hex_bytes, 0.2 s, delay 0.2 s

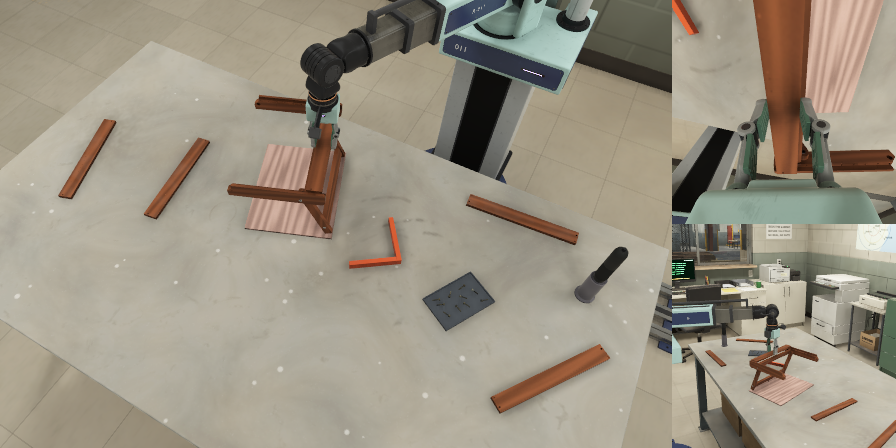R -27 970 889, 0 100 -1, -99 0 14, 36. Base. Camera 1177, 0 83 55, 100 0 0

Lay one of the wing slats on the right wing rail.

80280380E800800800BE4800800800
